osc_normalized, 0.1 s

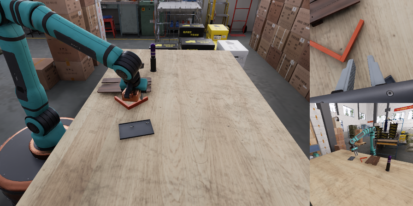R 615 -167 94, 13 42 -90, 96 -29 1, 25. Base. Camera 601 -898 572, 10 81 -58, 99 -14 -1

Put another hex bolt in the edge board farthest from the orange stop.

[0.023, -0.106, -0.023, 0.096, -0.057, -0.179, 0.55, 0.000, 0.000, 0.000]
